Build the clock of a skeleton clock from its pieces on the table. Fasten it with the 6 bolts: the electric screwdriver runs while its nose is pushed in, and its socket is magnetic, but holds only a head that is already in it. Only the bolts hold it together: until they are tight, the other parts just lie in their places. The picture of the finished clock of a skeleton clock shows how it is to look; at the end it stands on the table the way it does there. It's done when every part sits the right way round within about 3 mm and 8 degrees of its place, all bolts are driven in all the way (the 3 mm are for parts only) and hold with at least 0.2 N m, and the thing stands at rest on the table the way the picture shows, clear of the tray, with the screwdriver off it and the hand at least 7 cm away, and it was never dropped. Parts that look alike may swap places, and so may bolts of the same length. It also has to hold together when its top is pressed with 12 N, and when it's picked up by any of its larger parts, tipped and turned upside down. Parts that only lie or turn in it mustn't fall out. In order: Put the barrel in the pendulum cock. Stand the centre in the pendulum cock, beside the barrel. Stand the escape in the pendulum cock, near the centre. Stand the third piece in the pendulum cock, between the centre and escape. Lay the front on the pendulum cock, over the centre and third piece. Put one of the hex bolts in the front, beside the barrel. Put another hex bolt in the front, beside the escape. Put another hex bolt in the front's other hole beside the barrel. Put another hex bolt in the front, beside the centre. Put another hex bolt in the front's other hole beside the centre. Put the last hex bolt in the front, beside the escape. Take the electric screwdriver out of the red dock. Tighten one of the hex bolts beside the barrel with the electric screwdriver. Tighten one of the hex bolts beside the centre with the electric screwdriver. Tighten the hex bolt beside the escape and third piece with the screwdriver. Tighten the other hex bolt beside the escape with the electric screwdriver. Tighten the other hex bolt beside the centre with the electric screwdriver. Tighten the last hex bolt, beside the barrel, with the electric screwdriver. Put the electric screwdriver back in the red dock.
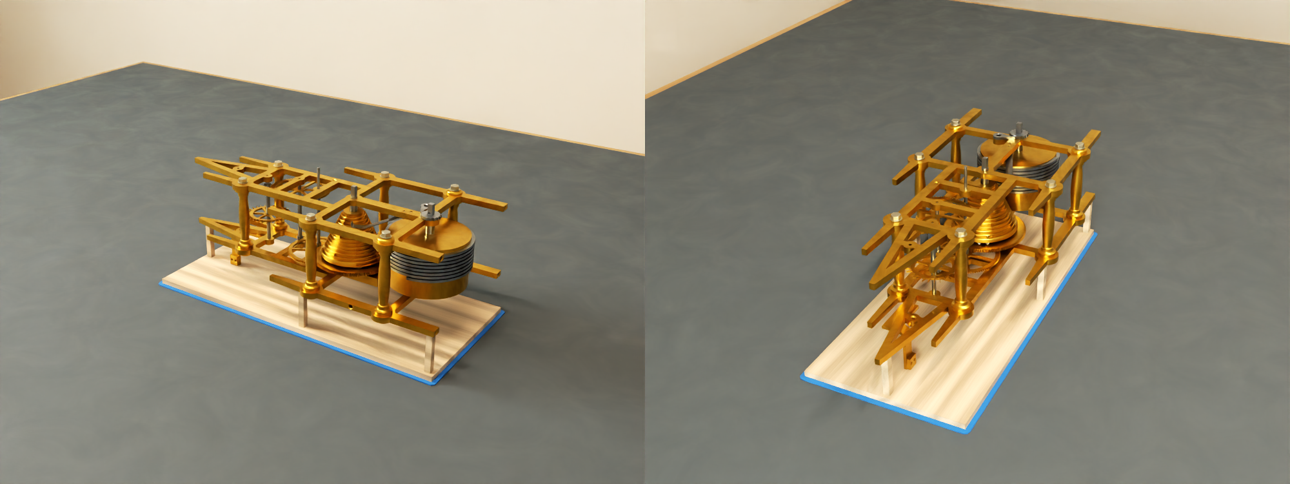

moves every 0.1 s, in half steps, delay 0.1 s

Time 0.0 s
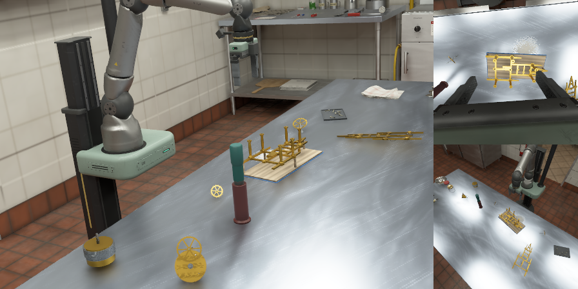C518 R518595693500600501551499586110e432523719

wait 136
R497502497500500500460
R492504488500502500460
R481508475497504499460
R468514456497506497460
R455520437496508495465
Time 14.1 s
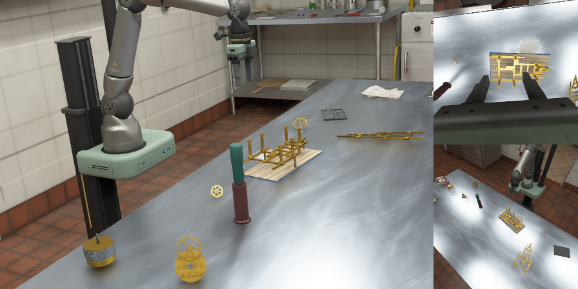C518 R514597687501600500554500584032e429522719

R444522424494512496500
R438524418492512496500
R437524416494512496500
R438526418494512496500
R438526418492512496500
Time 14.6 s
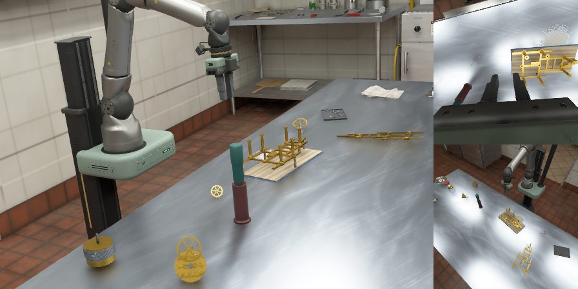C518 R496605663506600493564502577026e422521717

R438524418492512496500
R438524418494512496500
R438524418494512494500
R439526420492512494500
R439526420492514496500
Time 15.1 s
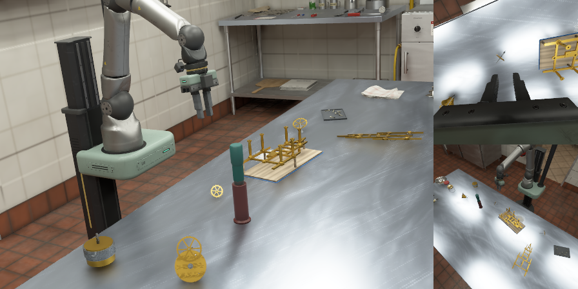C518 R481611642509599487571503570026e419520714

R439528420494514496500
R438530418494512496500
R436526418492512496500
R435524416492512496500
R439522413494512494500
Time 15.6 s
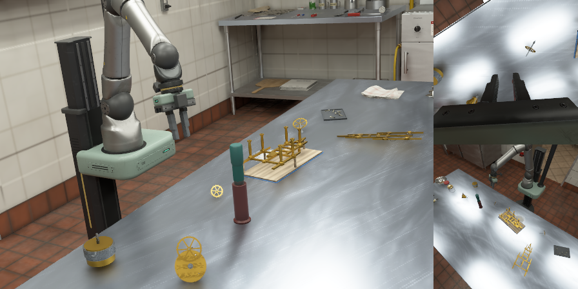C518 R462619617511597480580503560026e421523706

R440524413494512494500
R437526416492512496500
R437524416492512496500
R437524416494512496500
R437526416494512496500
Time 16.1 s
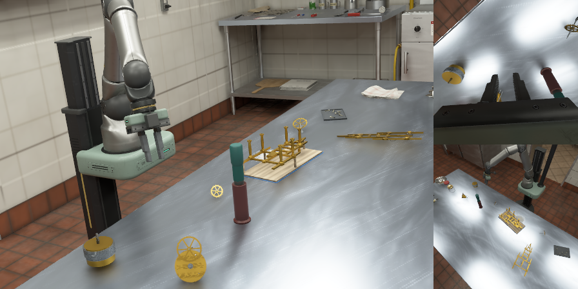C518 R446625596513596474586503551026e422528691

R438528418492512494500
R438528418492512494500
R439526420492514496500
R440524417492514496500
R437522416494512494500
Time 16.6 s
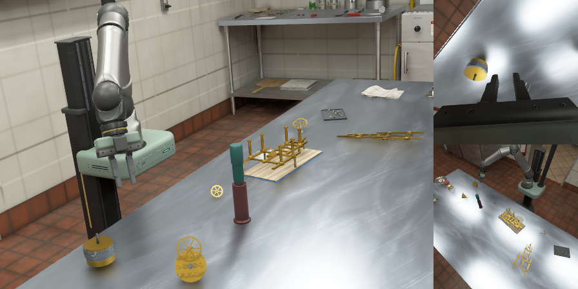C518 R429632573513593466592502540026e419537674

R436522418494512494500
R444522428494510496500
R457518443495508498500
R472512461495506498500
R484506478
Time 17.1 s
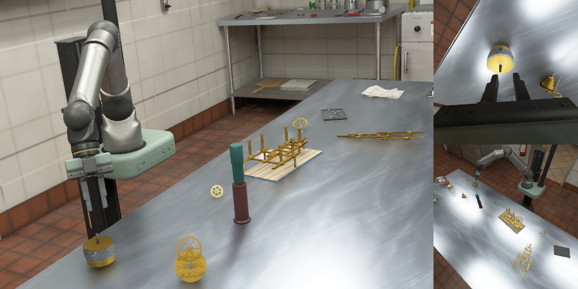C518 R416637556514591461595499532026e413547661

R495502491498502501500
R499502498
hold
hold
hold
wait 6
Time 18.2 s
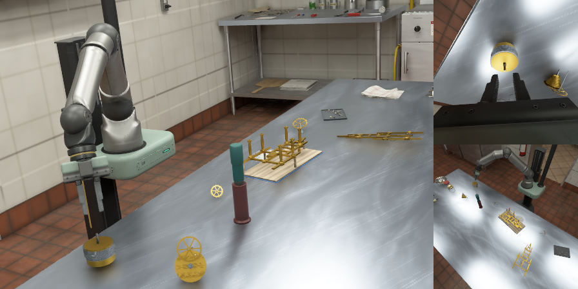C518 R415638554513591460595500531026e413547661

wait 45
R499500498500494500500
R501498496500488500500
R498498494500478500500
R497498492500466500500
R495500491502456499500
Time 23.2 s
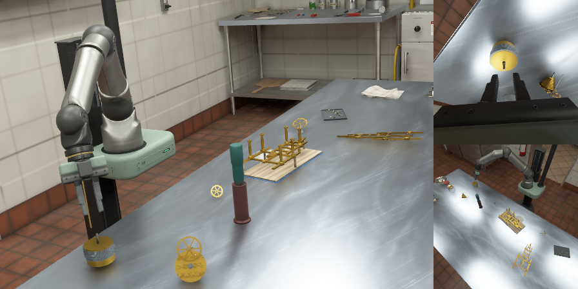C518 R415637553519591463589500546026e408549659

R494500489499448498500
R492500490499444498500
R490500491500442500500
R490502491500442500500
R489500491502444499500
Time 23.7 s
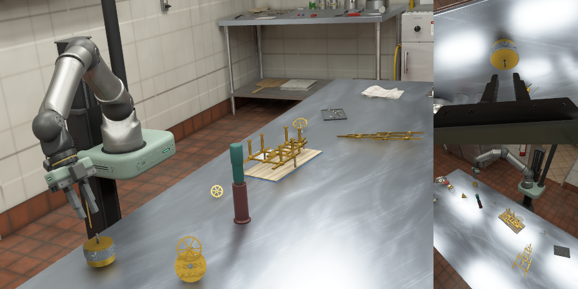C518 R412637550536591480548500587026e396558651

R489500493502450499500
R494502494499460498500
R497502497499472498500
R497500497500482500500
hold
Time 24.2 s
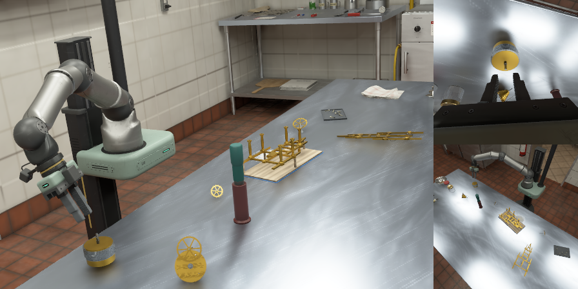C518 R411637549541591492521499598026e392571644

R500500500500498500500
hold
hold
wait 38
B500492500
B500477500
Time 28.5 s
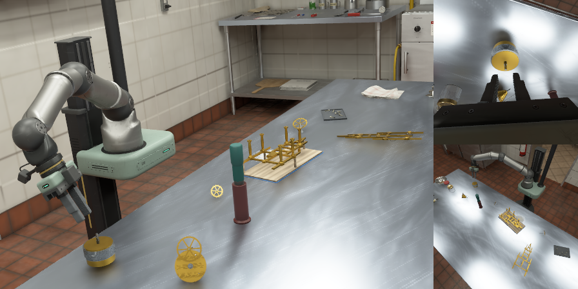C518 R411637549541591492521499598026e392571643

B500461501
B500452501
B500449501
B500453501
B500464500
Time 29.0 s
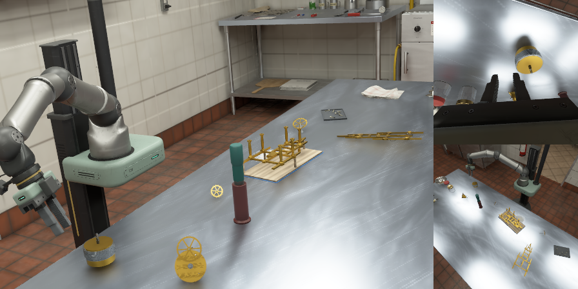C518 R398638527541591492520499598026e379571622

B500481500
hold
hold
hold
hold
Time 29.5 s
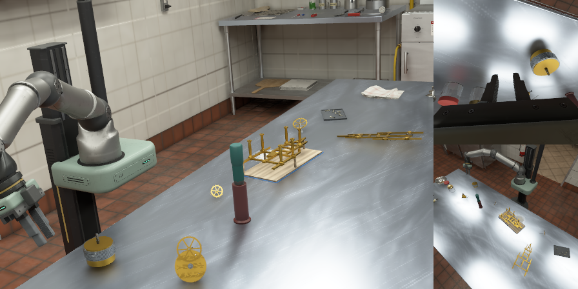C518 R396637524541591492520499598026e377571618

hold
hold
hold
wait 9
R503500503500494500500
R508500510500488500500
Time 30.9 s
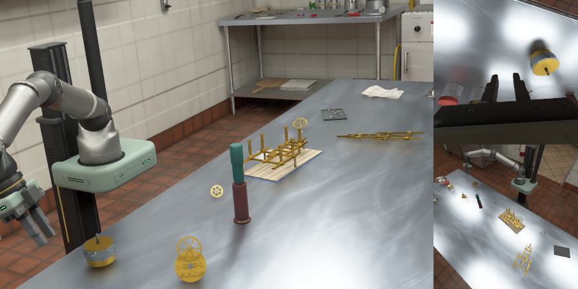C518 R396637524541591493518499598026e377571618

R514500516500478500500
R520498523500466500500
R527500529500454500500
R531500536500446500500
R532500538500444500500
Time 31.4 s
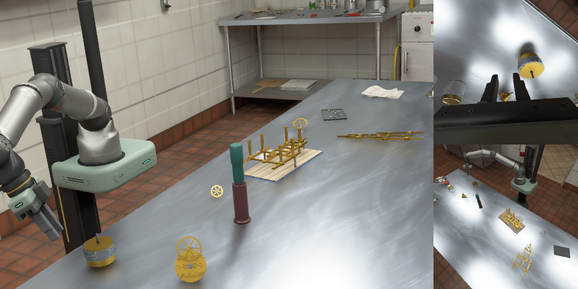C518 R403637532540591509478500597026e379573616

R533500540500442500500
R533500540502442499500
R532500538502444499500
R526498533500452500500
R522498528500462500500
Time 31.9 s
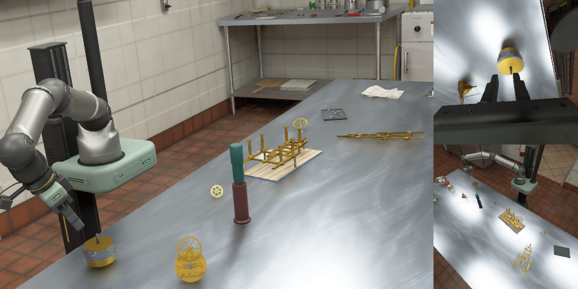C518 R411637542531591528433500575026e385576615

R513500519500472500500
R510500509500482500500
hold
hold
R500502500
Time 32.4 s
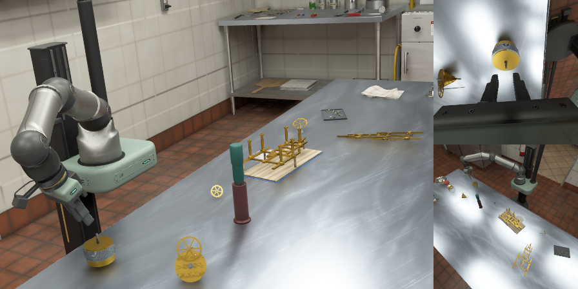C518 R413637544528591531426500567026e387576615

hold
hold
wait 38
R501504502499502503500
R504512505494506506500
R510522509486512515500
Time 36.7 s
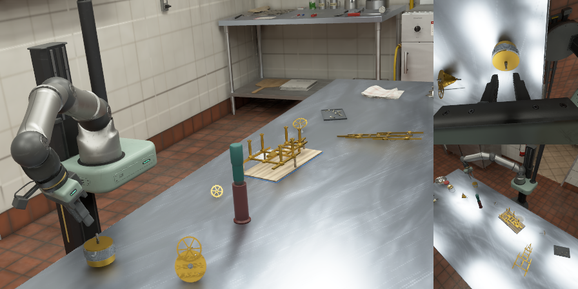C518 R413638544527592530427499568026e387573616

R514534516480520522500
R515538518481518519500
R510538516487512513500
R505534509494506506500
R504522505
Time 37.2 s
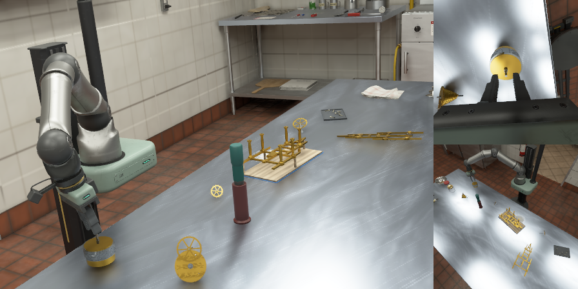C518 R416648548516598514437499577026e391560624

R500510500
R500506500
hold
R500500500500500500474
hold
